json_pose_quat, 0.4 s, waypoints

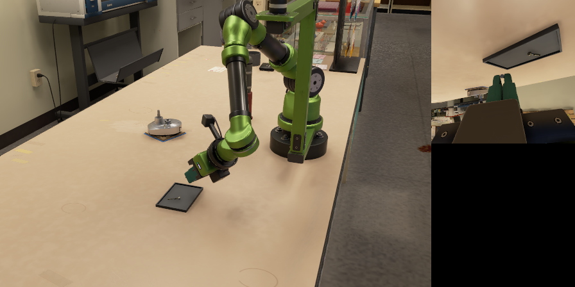R 198 353 49, 66 -34 -67, 46 89 0, 6. Camera -180 1260 576, 30 -86 -41, -94 -33 0
{"arm": {"position": [0.198, 0.353, 0.049], "rotation": [0.392, 0.216, 0.889, -0.095], "gripper": 0.006}}

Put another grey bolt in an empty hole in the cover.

{"arm": {"position": [0.263, 0.271, 0.148], "rotation": [0.299, 0.328, 0.896, -0.008], "gripper": 0.003}}
